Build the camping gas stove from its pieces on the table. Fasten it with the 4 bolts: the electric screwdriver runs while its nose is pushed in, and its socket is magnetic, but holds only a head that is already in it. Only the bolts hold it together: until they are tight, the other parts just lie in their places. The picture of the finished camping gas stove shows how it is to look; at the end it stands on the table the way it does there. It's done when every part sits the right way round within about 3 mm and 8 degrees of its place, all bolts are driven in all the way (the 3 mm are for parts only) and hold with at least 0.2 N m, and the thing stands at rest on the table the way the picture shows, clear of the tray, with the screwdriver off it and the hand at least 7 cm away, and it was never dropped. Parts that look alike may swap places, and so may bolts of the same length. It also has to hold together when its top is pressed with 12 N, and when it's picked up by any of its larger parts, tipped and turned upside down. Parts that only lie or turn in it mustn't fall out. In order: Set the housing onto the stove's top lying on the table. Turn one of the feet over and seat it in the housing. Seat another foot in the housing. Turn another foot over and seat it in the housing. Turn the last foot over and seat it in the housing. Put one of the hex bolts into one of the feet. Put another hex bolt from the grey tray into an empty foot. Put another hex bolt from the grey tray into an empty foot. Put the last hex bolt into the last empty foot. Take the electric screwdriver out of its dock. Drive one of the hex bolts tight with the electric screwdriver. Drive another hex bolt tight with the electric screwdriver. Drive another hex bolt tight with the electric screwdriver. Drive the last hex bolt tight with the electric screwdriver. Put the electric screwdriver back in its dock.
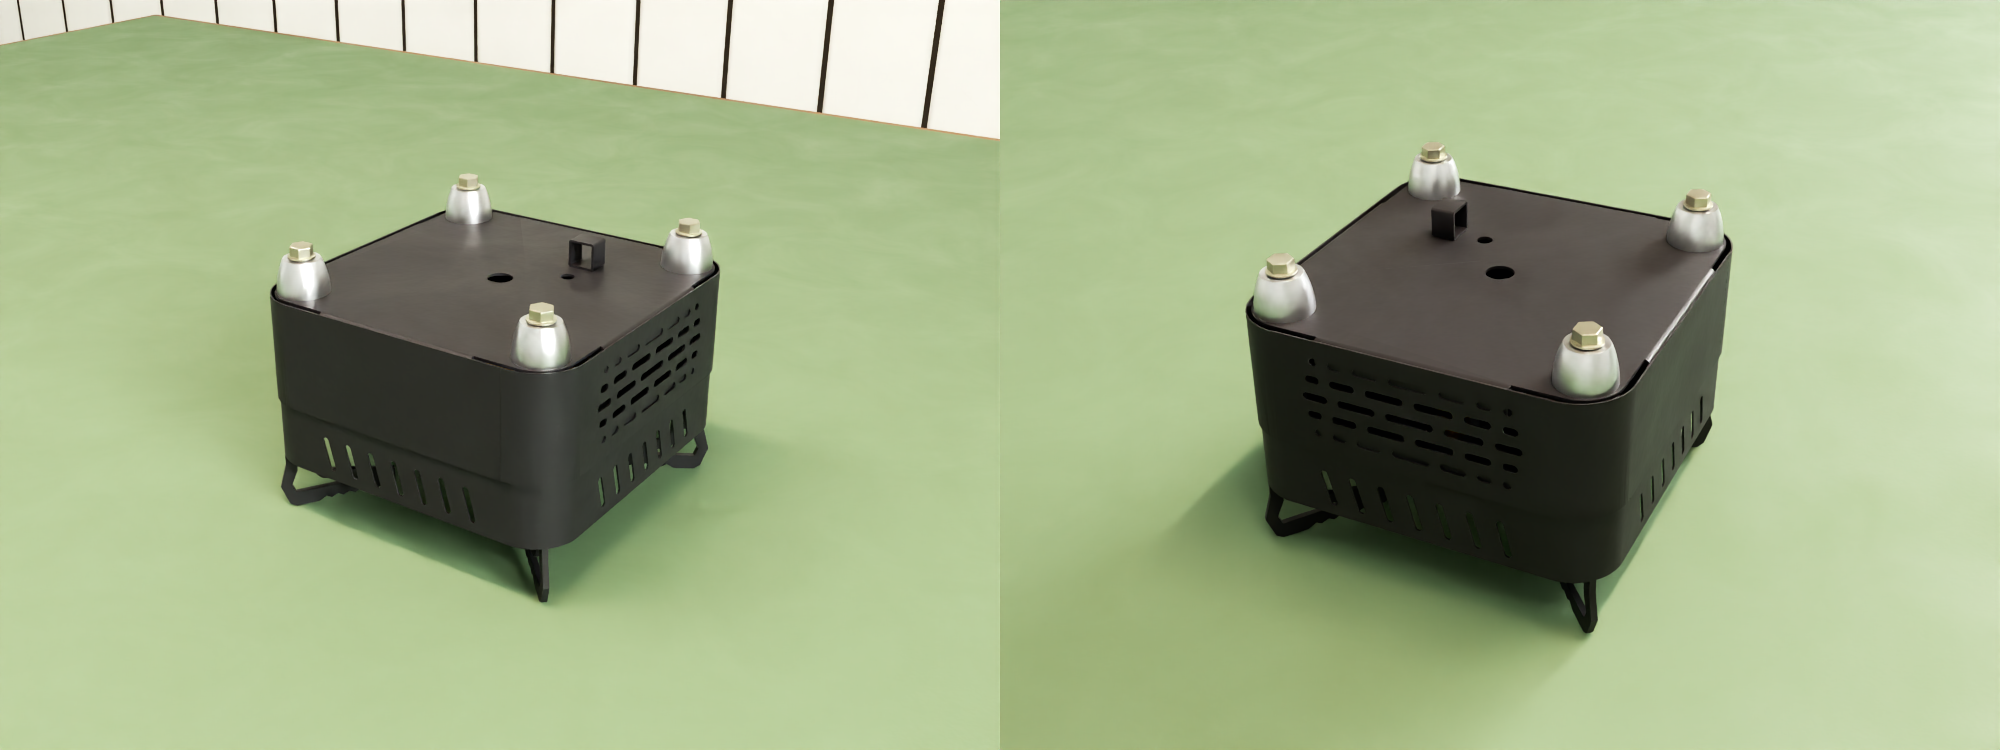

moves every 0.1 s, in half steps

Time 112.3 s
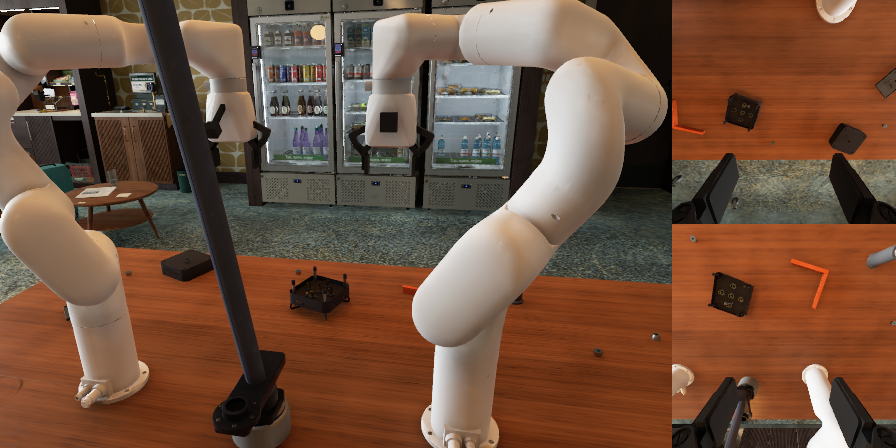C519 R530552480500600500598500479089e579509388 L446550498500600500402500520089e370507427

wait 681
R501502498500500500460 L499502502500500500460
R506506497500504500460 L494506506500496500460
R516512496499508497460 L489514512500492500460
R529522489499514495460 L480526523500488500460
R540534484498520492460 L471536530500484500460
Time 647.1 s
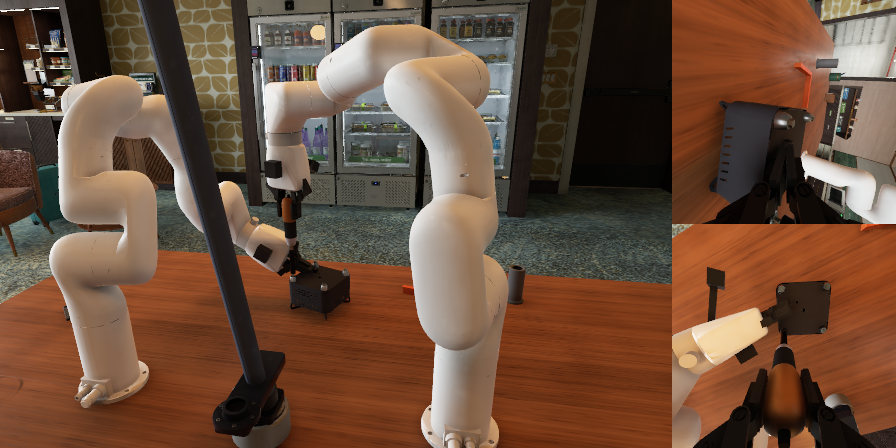C519 R474580504500600500581500441034e535507418 L481621516586547478545412489004e397512469

R504516498
R504516498
R504518498
hold
hold
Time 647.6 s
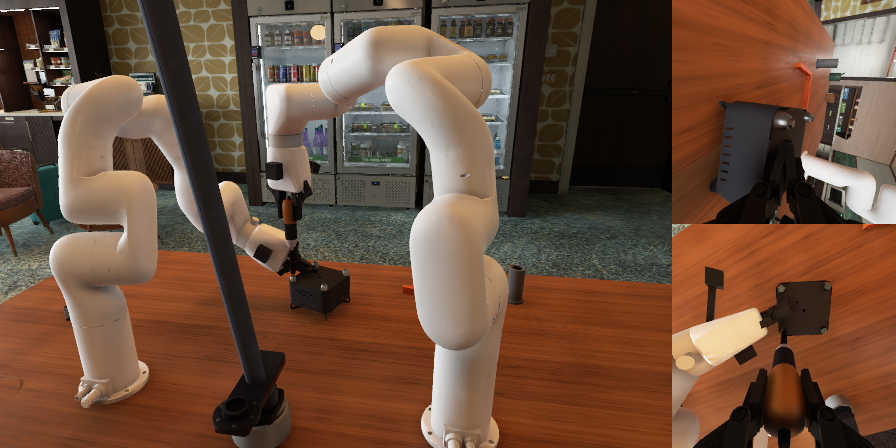C519 R474581504500600500581500441034e536507418 L481621516586547478545412489004e397512469

hold
hold
hold
R502516497
hold
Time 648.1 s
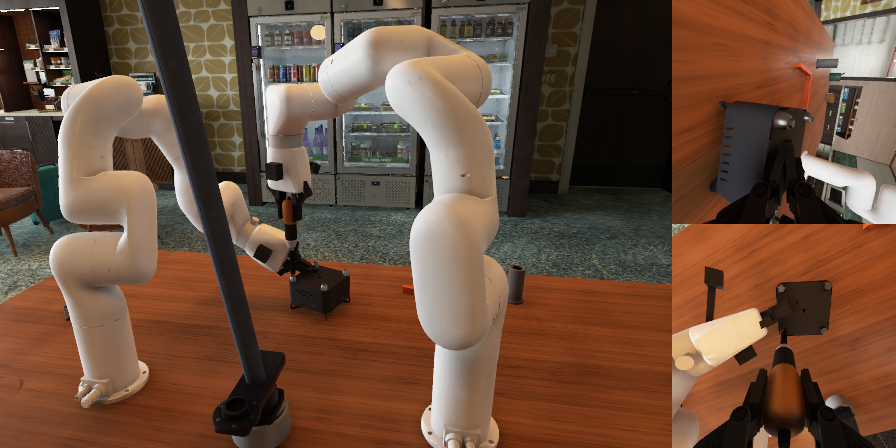C519 R474581504500600500581500441034e536507418 L481621516586547478545412489004e397512469

hold
R504516498498500499500
hold
hold
hold
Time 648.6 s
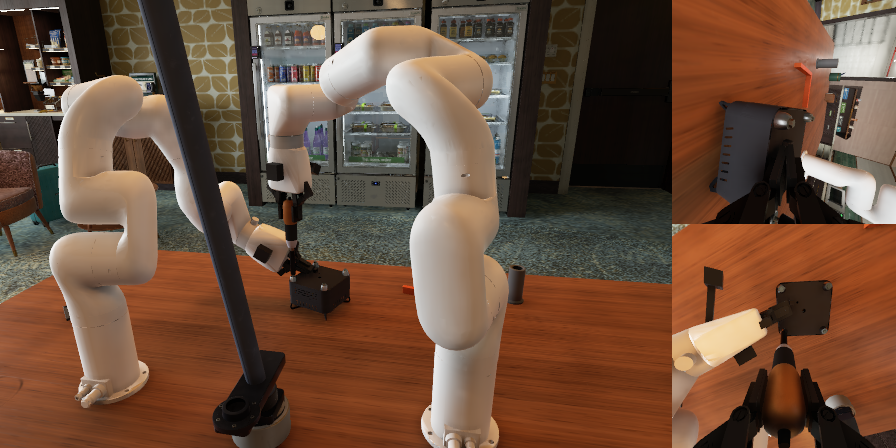C519 R474581504499600500581501441034e536507417 L481621516586547478545412489004e397512469

R501516498
hold
hold
R502516497
hold
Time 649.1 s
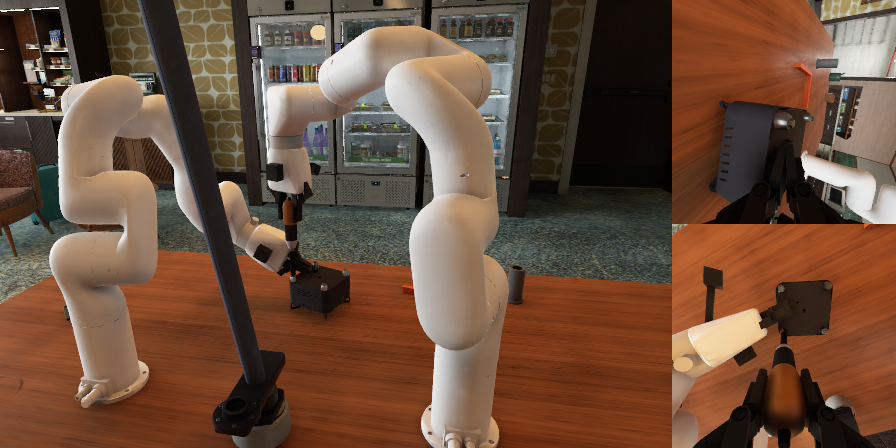C519 R474581504499600500581500441034e536507418 L481621516586547478545412489004e397512469

hold
hold
hold
R502516497
hold
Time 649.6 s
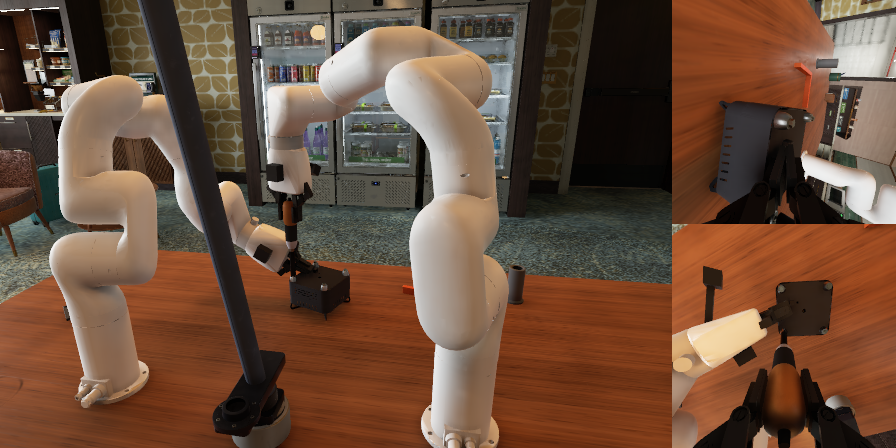C519 R474582504499600500581501441034e536507418 L481621516586547478545412489004e397512469

R502516497
hold
hold
R502516497
hold
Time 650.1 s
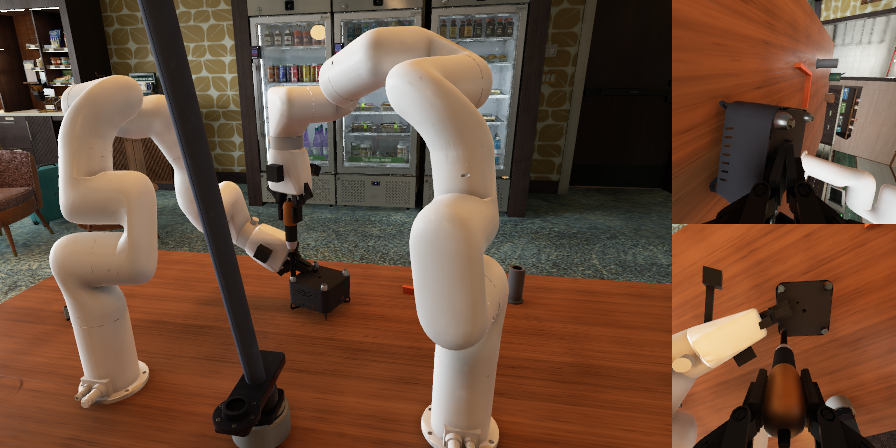C519 R474582504499600500581501441034e536507418 L481621516586547478545412489004e397512469

hold
R502516497
hold
hold
R501516498
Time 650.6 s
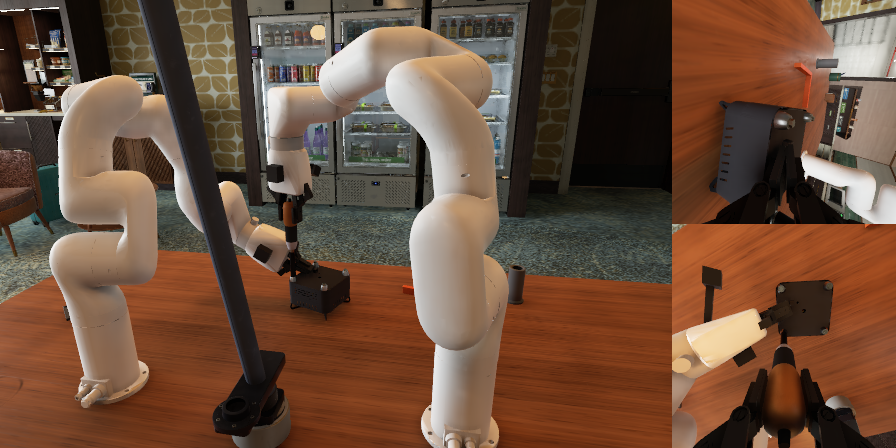C519 R474582504499600500581501441034e536507418 L481621516586547478545412489004e397512469

hold
R502516497
R502516497
hold
hold
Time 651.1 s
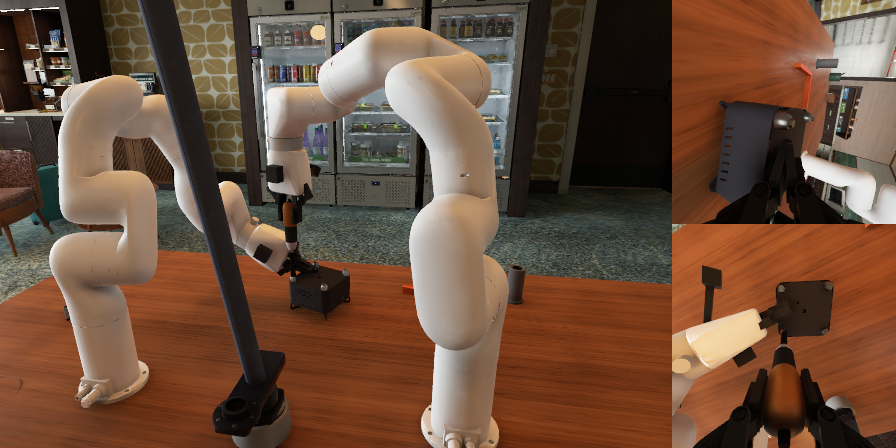C519 R474582504500600500581500442034e536507418 L481621516586547478545412489004e397512469

R502516497
hold
hold
hold
hold
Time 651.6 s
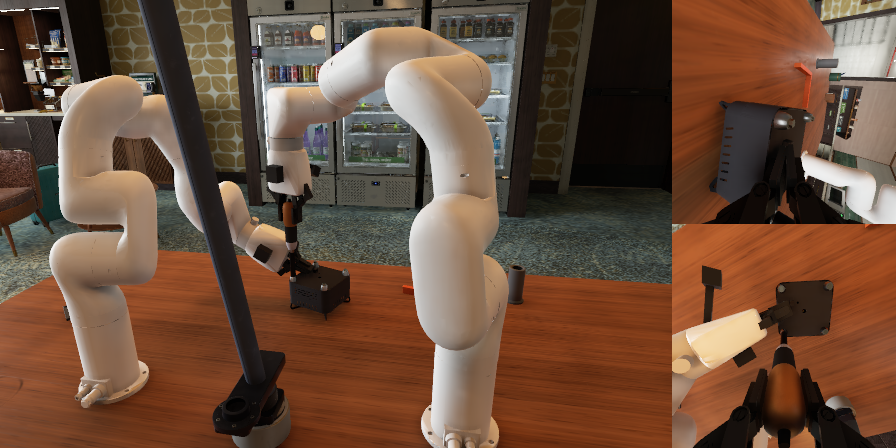C519 R474582504500600500581500441034e536507418 L481621516586547478545412489004e397512469

hold
hold
hold
hold
hold
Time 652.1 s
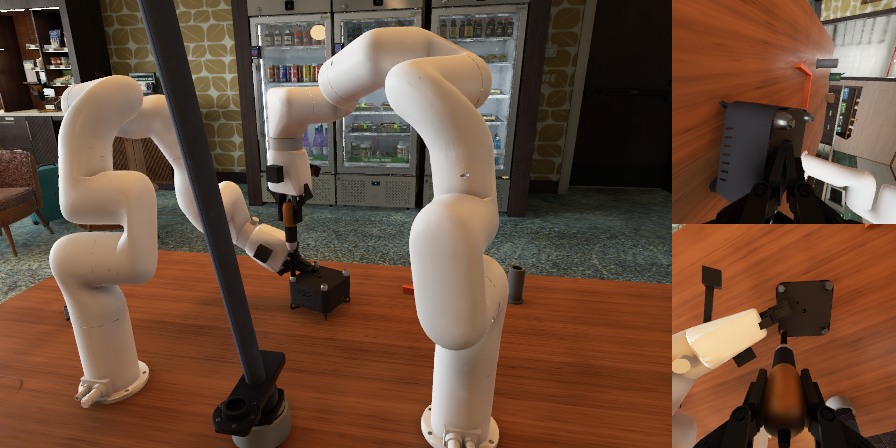C519 R474582504500600500581500441034e536507418 L481621516586547478545412489004e397512469

hold
hold
hold
hold
hold
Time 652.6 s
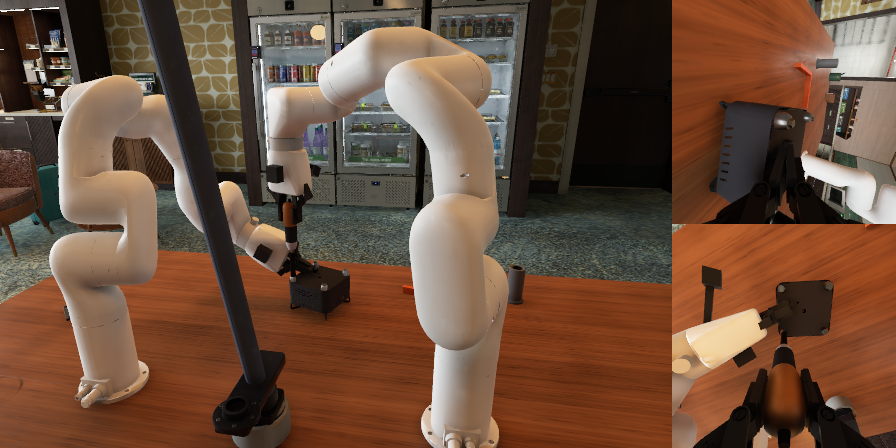C519 R474582504499600500581500441034e536507418 L481621516586547478545412489004e397512469

hold
hold
hold
hold
hold
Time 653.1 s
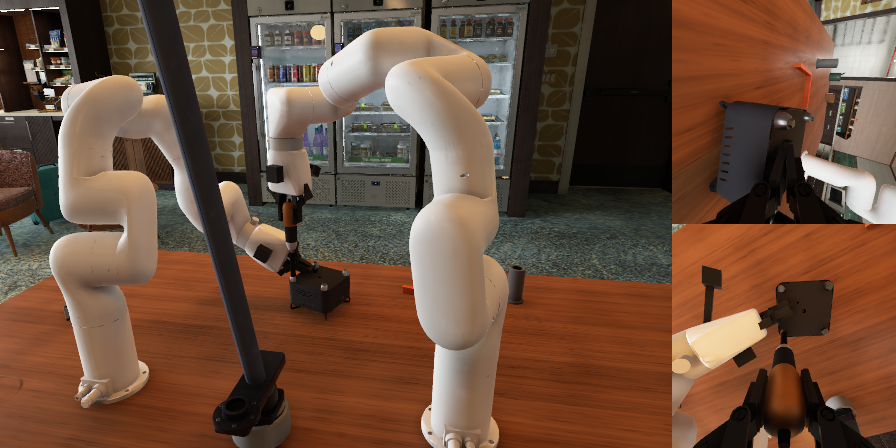C519 R474582504500600500581500441034e536507418 L481621516586547478545412489004e397512469

hold
hold
hold
hold
hold
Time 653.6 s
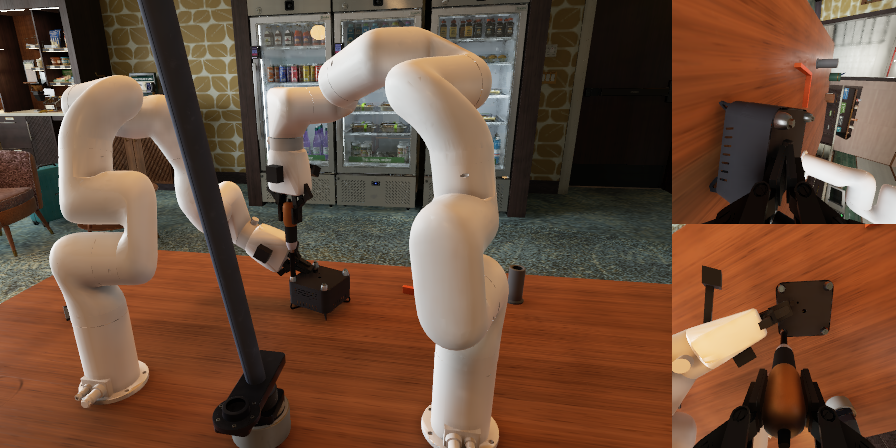C519 R474582504499600500581501441034e536507418 L481621516586547478545412489004e397512469

hold
hold
hold
hold
hold
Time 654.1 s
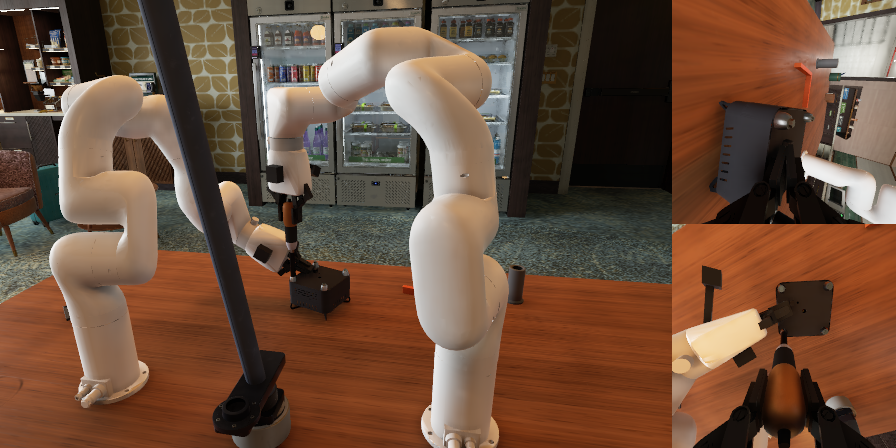C519 R474582504499600500581500441034e536507418 L481621516586547478545412489004e397512469

hold
hold
hold
hold
hold
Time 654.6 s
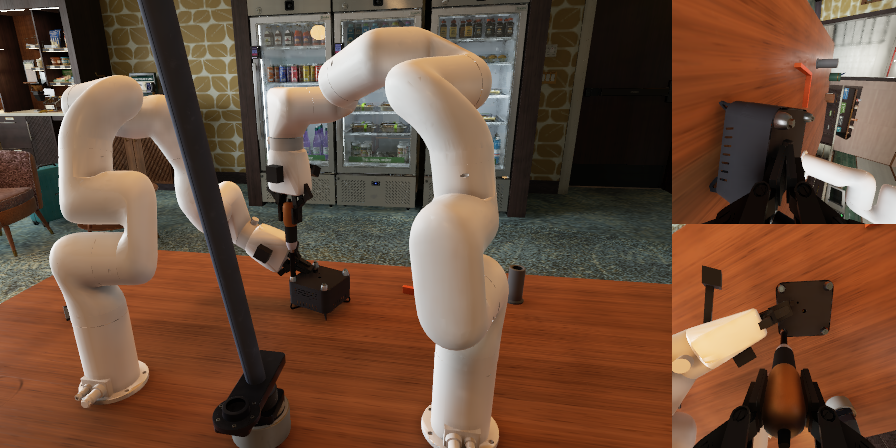C519 R474582504499600500581501441034e536507418 L481621516586547478545412489004e397512469

hold
hold
hold
hold
hold
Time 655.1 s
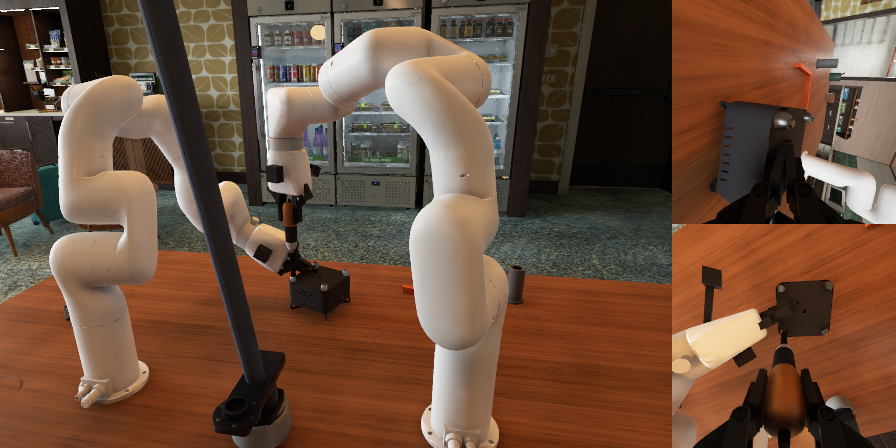C519 R474582504500600500581500441034e536507418 L481621516586547478545412489004e397512469

hold
hold
hold
hold
hold
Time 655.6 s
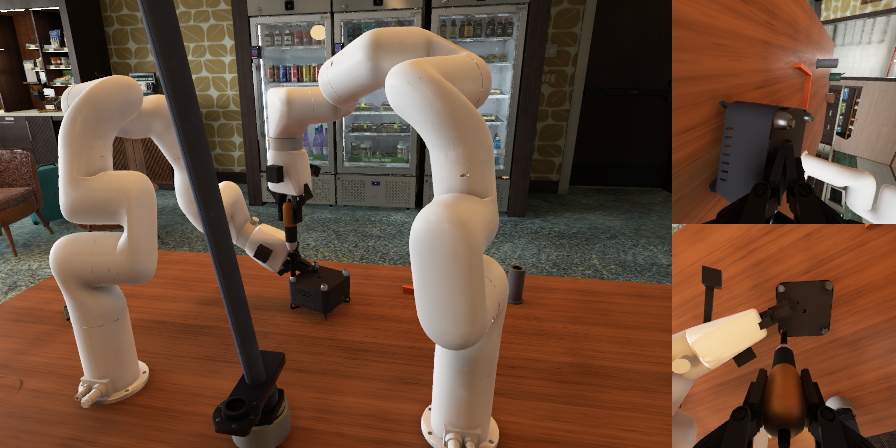C519 R474582504499600500581501441034e536507418 L481621516586547478545412489004e397512469

hold
hold
hold
hold
hold
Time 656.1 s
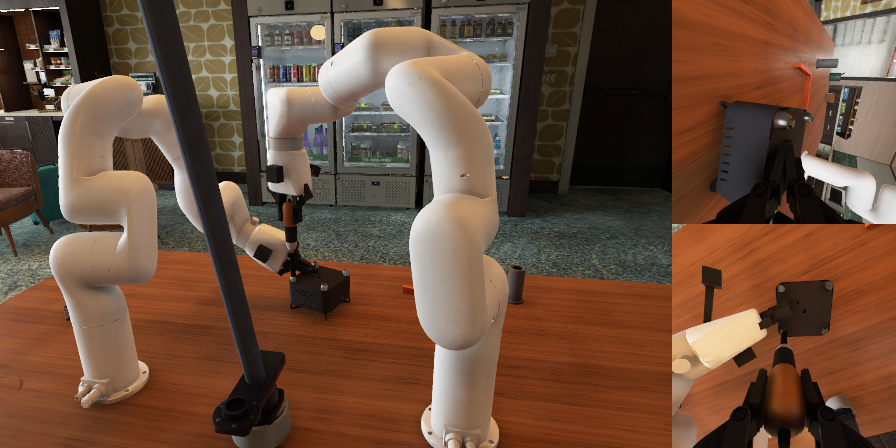C519 R474582504499600500581501441034e536507418 L481621516586547478545412489004e397512469

hold
hold
R502512497
R502502497
R502494497
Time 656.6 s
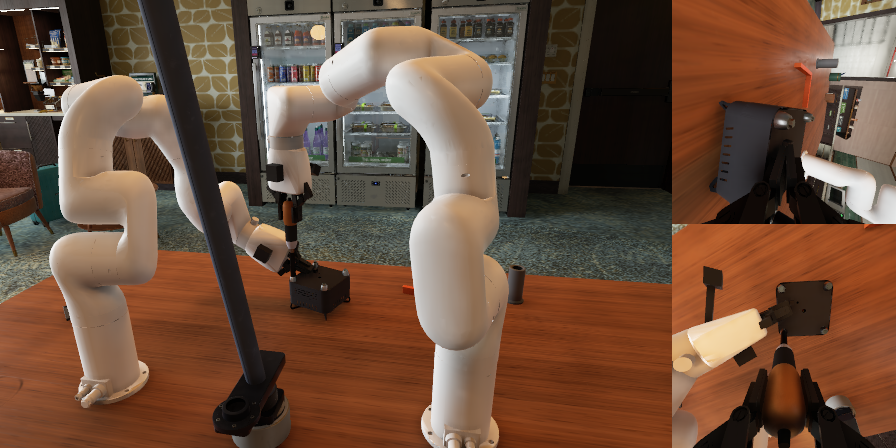C519 R474581504499600500581501441034e536507418 L481621516586547478545412489004e397512469

R502496497
R501494498
R501488498
R501482498
R502482497
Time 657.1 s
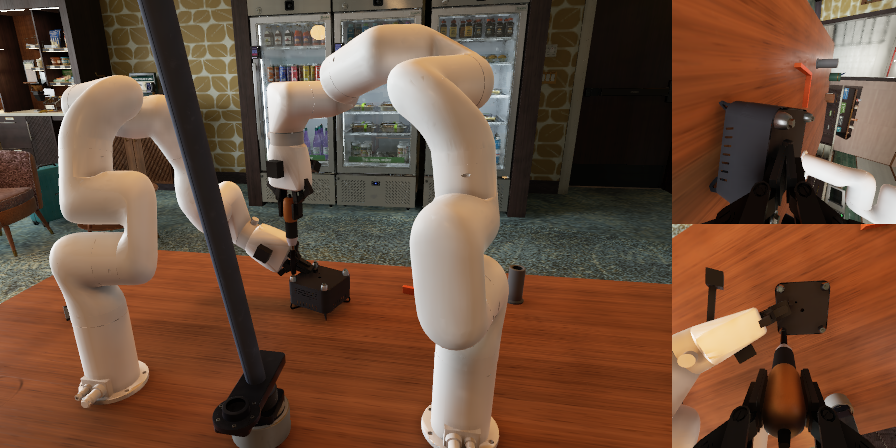C519 R475579504500600500581500441034e536507417 L481621516586547478545412489004e397512469

R506486494499498497500
R515482490500494500500
R528474484500488500500
R545474475500486500500
R552474466500482500500
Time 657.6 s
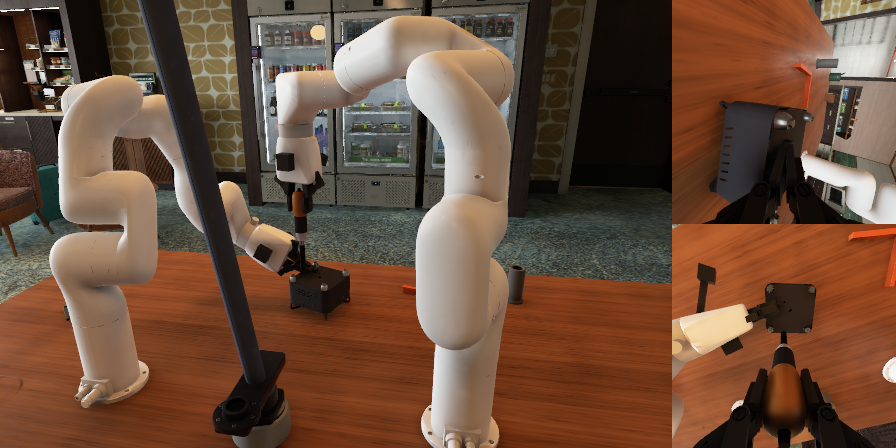C519 R482574499501600500586499449034e542505414 L481621516586547478545411489004e397512469

R555476465500480500500
R550484466498482499500
R541492473498486499500e547498479
R529494482500490500500
R517498491500494500500
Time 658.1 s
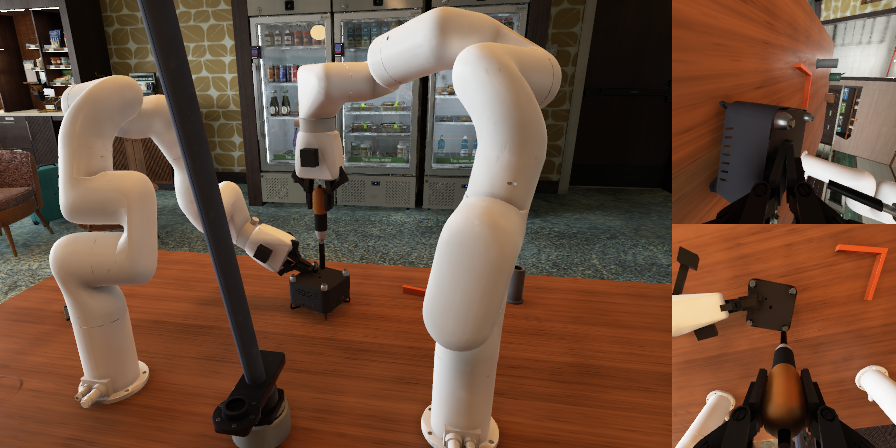C519 R493571492500600500592500461034e556503407 L481621516586547478545411489004e397512469

R506500494
hold
R500498500
hold
hold
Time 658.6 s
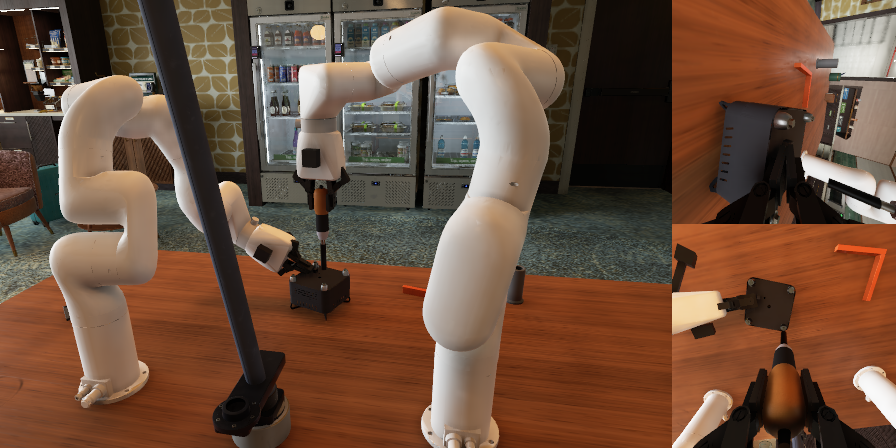C519 R494571492501600500592499461034e557503406 L481621516586547478545412489004e397512469

hold
hold
hold
hold
hold
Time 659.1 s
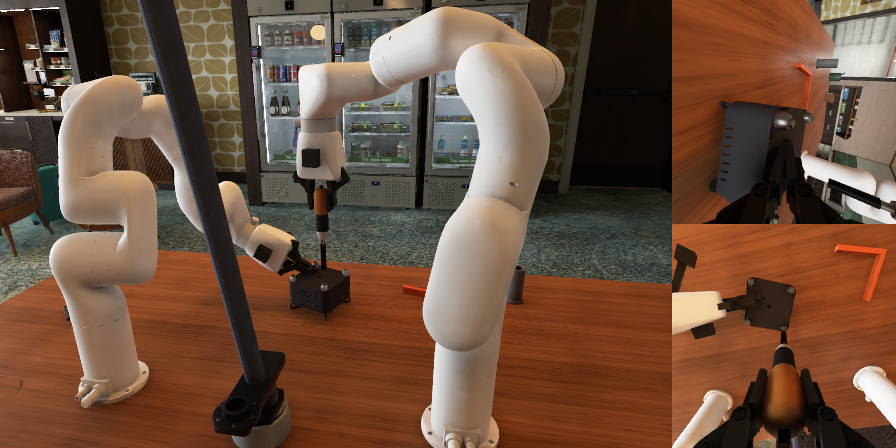C519 R494571492501600500592499461034e556503406 L481621516586547478545412489004e397512469

hold
hold
hold
hold
hold
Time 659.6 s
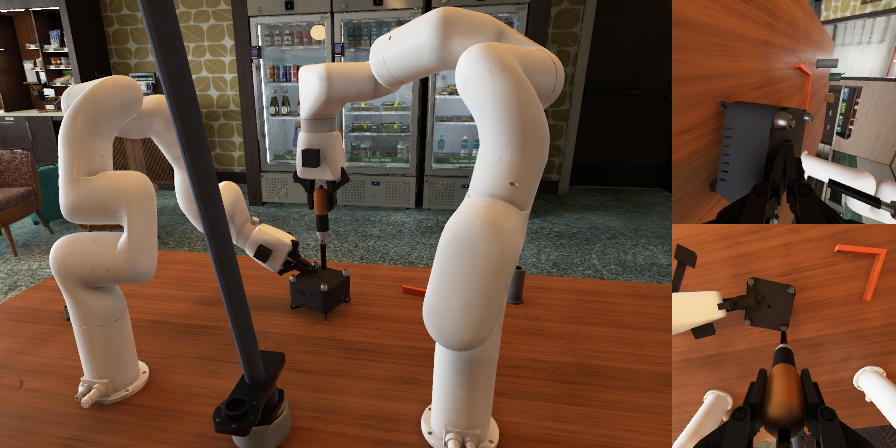C519 R494571492501600500592499461034e556503406 L481621516586547478545412489004e397512469

hold
hold
hold
hold
hold
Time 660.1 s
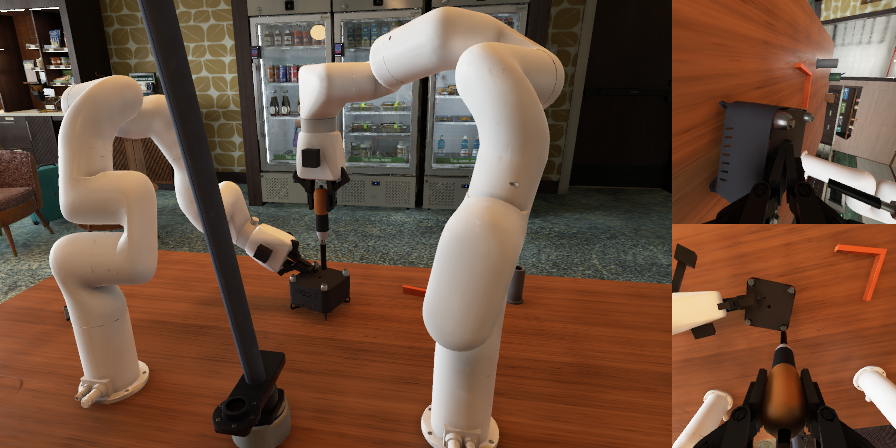C519 R494571492501600500592499461034e556503406 L481621516586547478545412489004e397512469

hold
hold
hold
hold
hold
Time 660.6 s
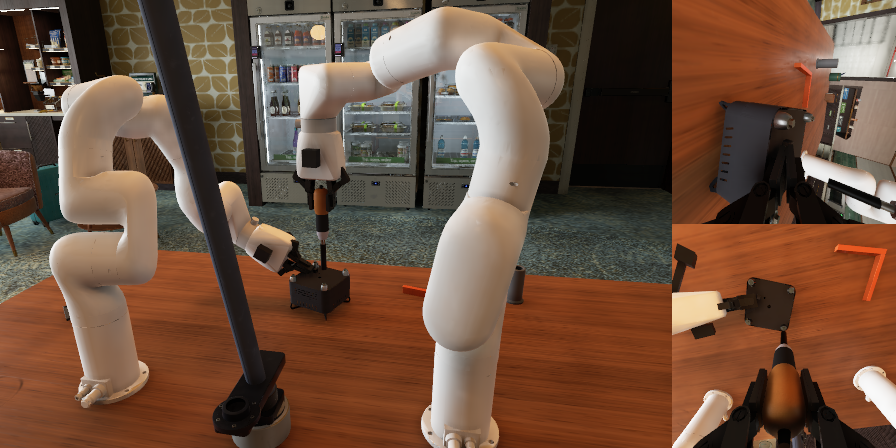C519 R494571492501600500592499461034e556503406 L481621516586547478545412489004e397512469

hold
hold
hold
hold
hold
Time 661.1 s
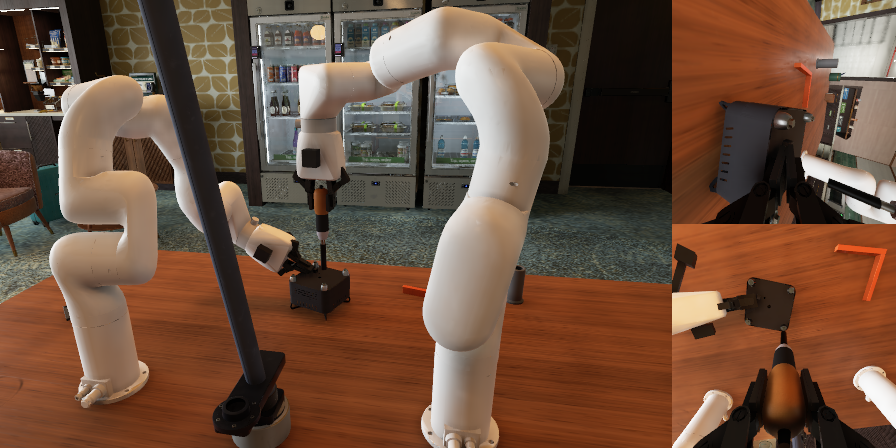C519 R494571492501600500592499461034e556503406 L481621516586547478545412489004e397512469

hold
hold
hold
hold
hold
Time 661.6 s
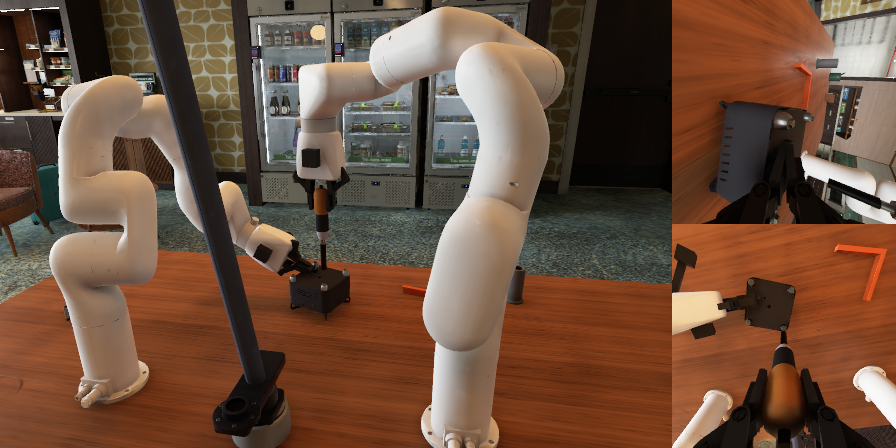C519 R494571492501600500592499461034e556503406 L481621516586547478545412489004e397512469

hold
hold
hold
hold
hold
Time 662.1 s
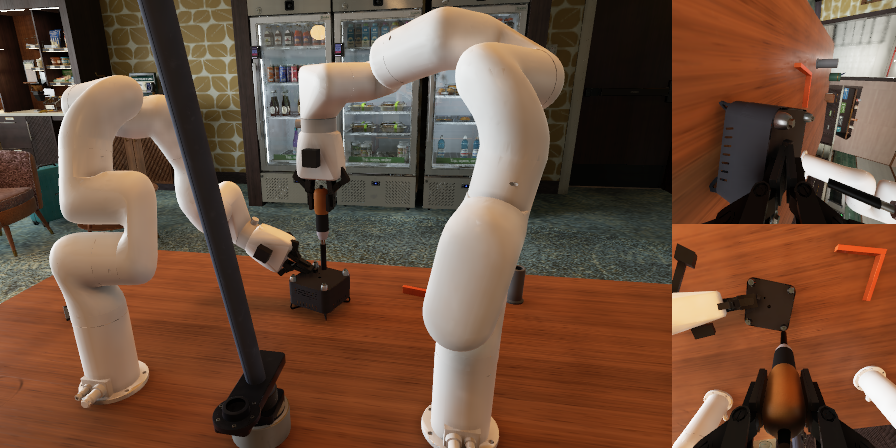C519 R494571492501600500592499461034e556503406 L481621516586547478545412489004e397512469

hold
hold
hold
hold
hold
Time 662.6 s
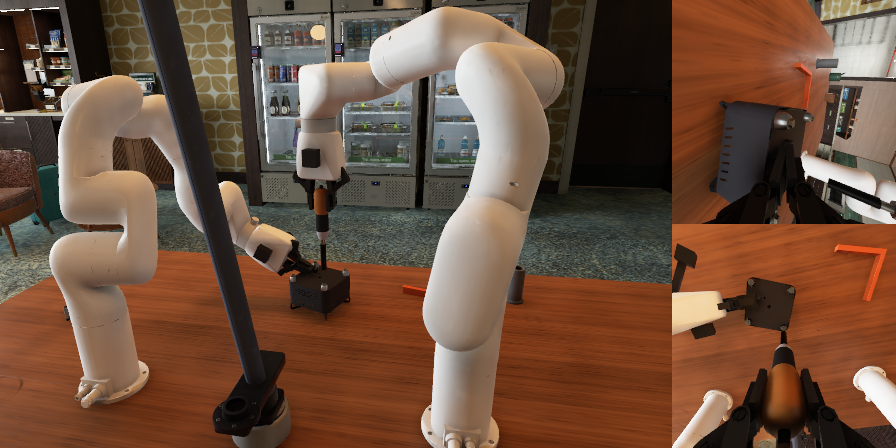C519 R494571492501600500592499461034e556503406 L481621516586547478545412489004e397512469

hold
hold
hold
hold
hold
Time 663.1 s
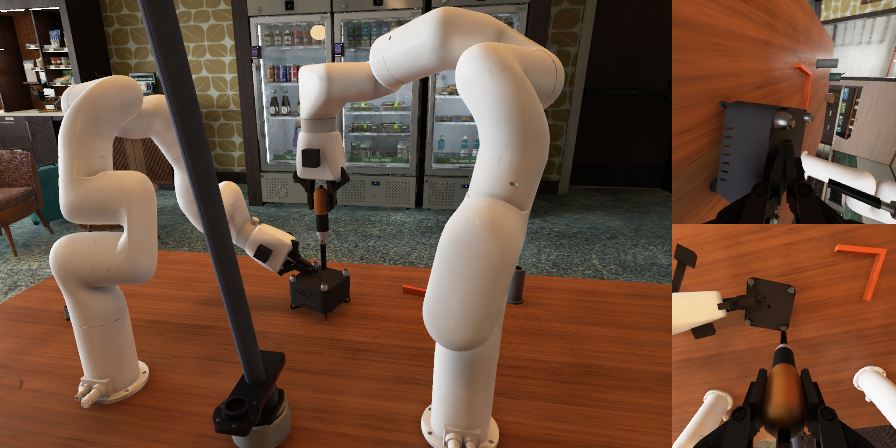C519 R494571492501600500592499461034e556503406 L481621516586547478545412489004e397512469

hold
hold
hold
hold
hold
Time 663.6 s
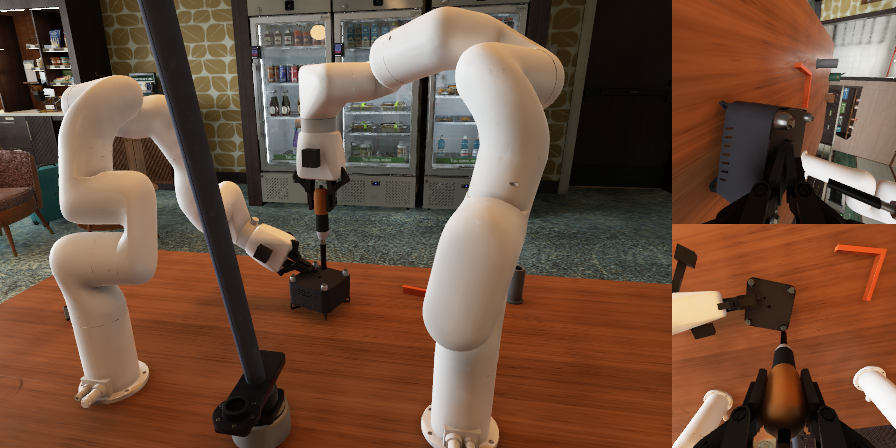C519 R494571492501600500592499461034e556503406 L481621516586547478545412489004e397512469

hold
hold
hold
hold
hold
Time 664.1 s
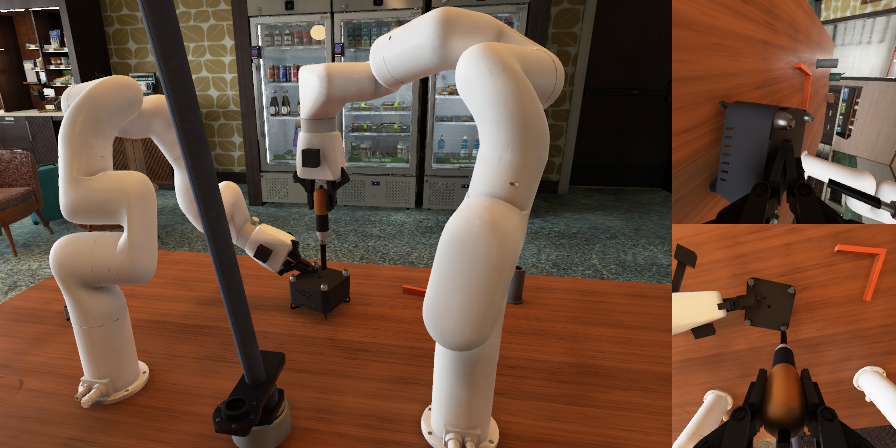C519 R494571492501600500592499461034e556503406 L481621516586547478545412489004e397512469

hold
hold
hold
hold
R500502500
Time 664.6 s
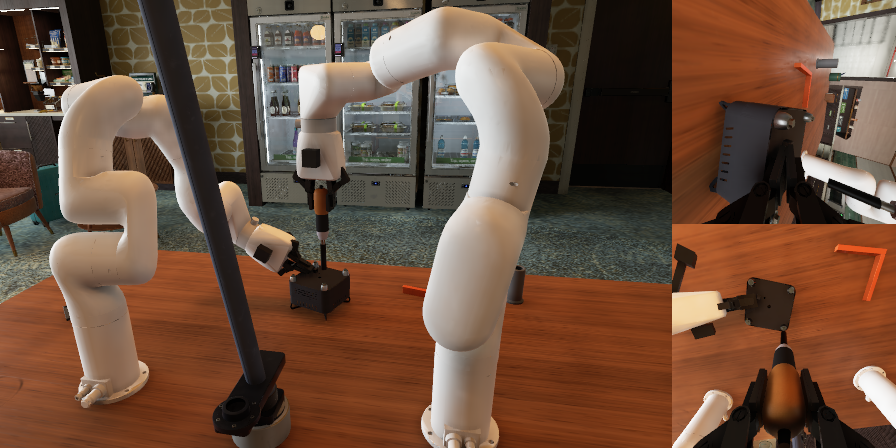C519 R494571492501600500592499461034e556503406 L481621516586547478545412489004e397512469

R500508500500498500500
R500516500
R500522500500498500500
R500522500500496500500
R501522498500496500500
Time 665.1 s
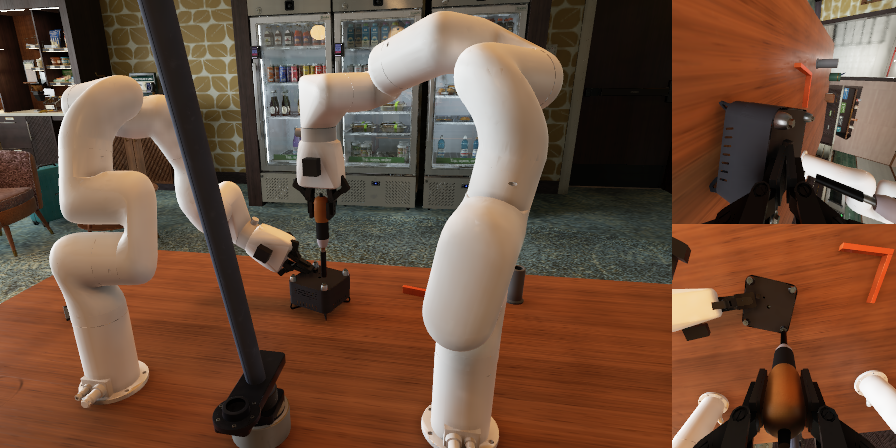C519 R494577492501600500593499464034e556503406 L481621516586547478545412489004e397512469

R500518500
R500512500
hold
hold
R499496502
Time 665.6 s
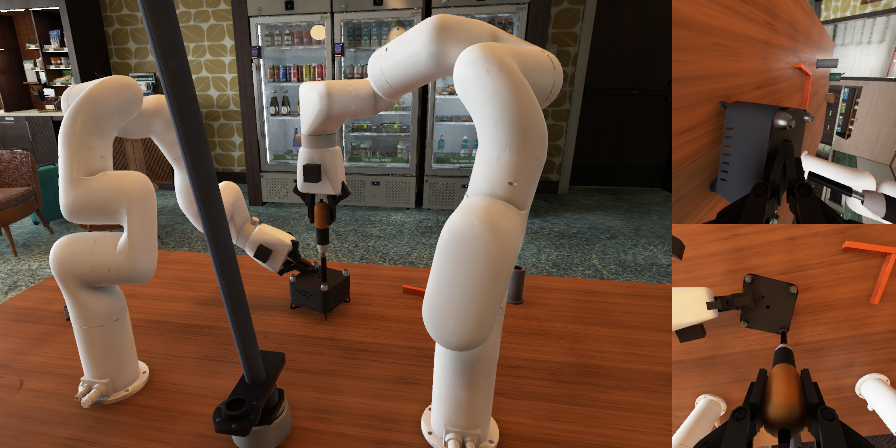C519 R494579491501600500593499464034e556503406 L481621516586547478545412489004e397512469

R499498502500498500500
hold
hold
hold
hold
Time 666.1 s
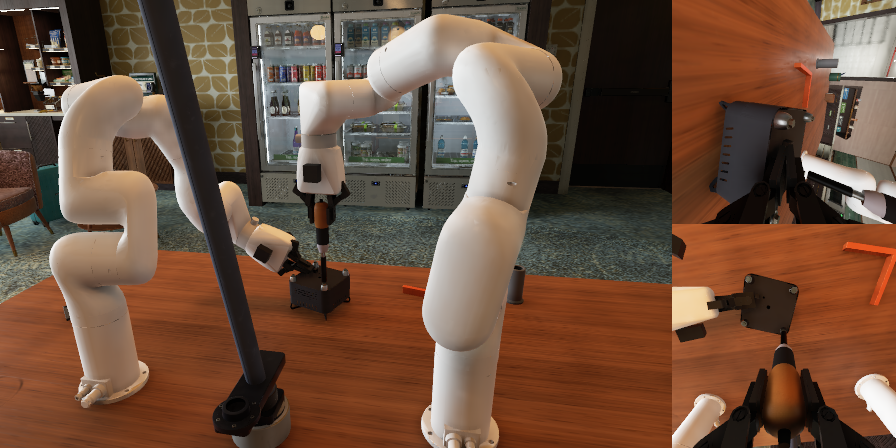C519 R494579492501600500594499465034e556503407 L481621516586547478545412489004e397512469

hold
hold
hold
hold
hold
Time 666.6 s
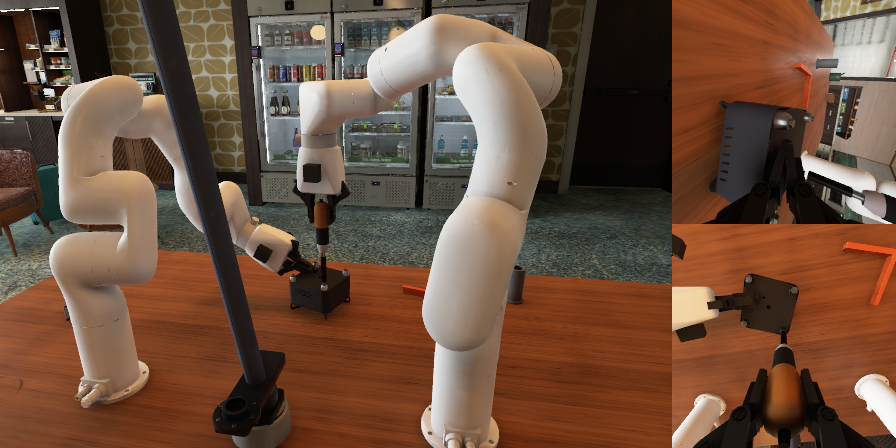C519 R494579492501600500594499465034e556503407 L481621516586547478545412489004e397512469

hold
hold
hold
hold
hold
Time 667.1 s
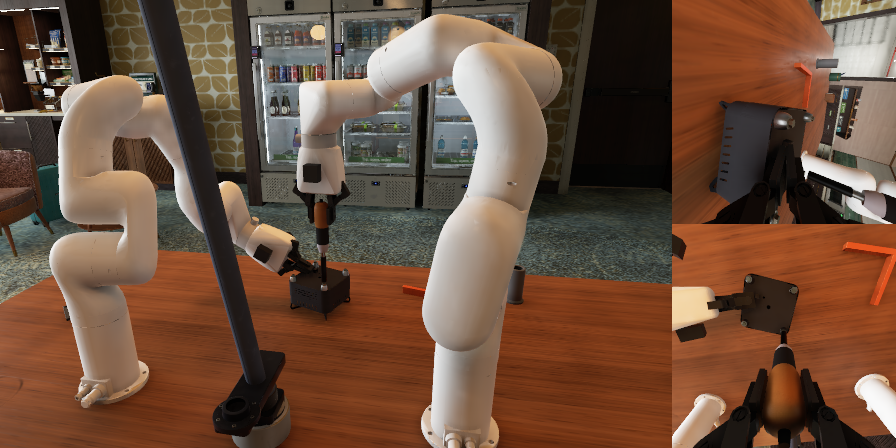C519 R494579492501600500594499465034e556503407 L481621516586547478545412489004e397512469

hold
hold
hold
hold
hold
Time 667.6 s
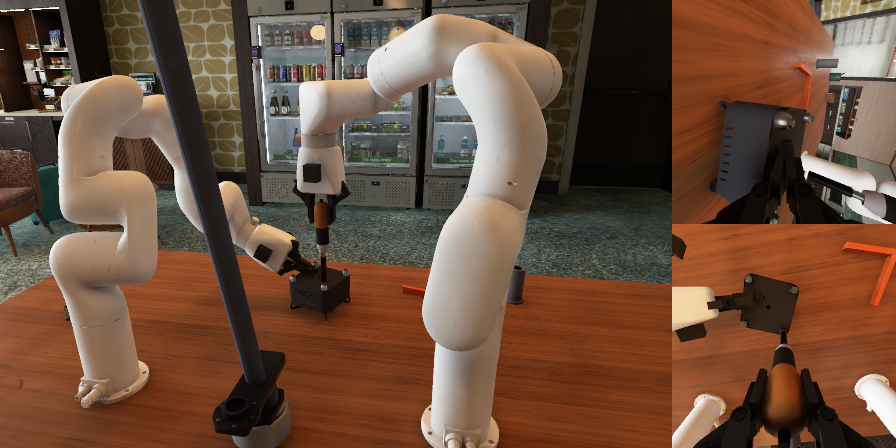C519 R494579492501600500594499465034e556503407 L481621516586547478545412489004e397512469

hold
hold
hold
hold
hold
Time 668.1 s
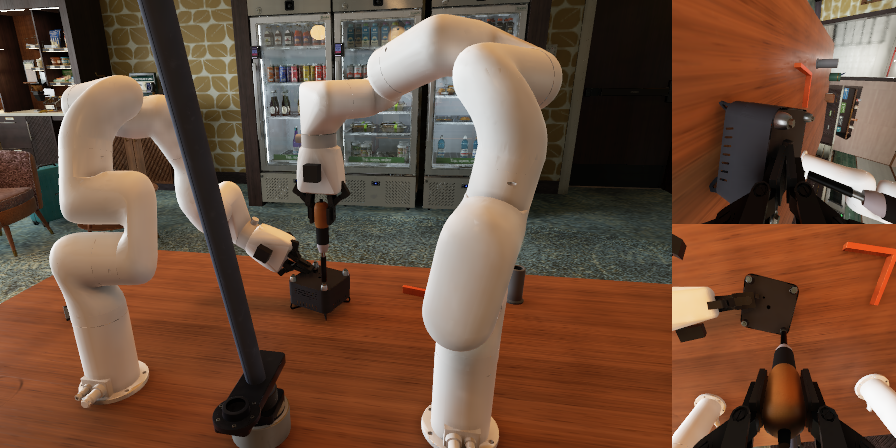C519 R494579492501600500594499465034e556503407 L481621516586547478545412489004e397512469

hold
hold
hold
hold
hold
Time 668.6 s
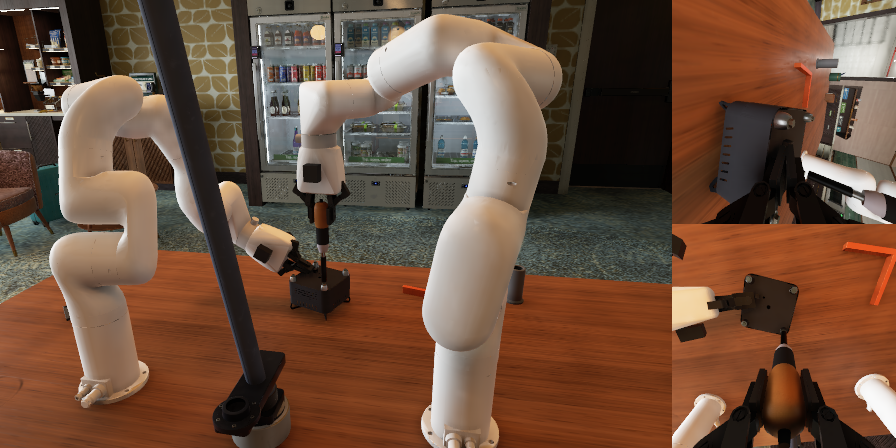C519 R494579492501600500594499465034e556503407 L481621516586547478545412489004e397512469

hold
hold
hold
hold
hold
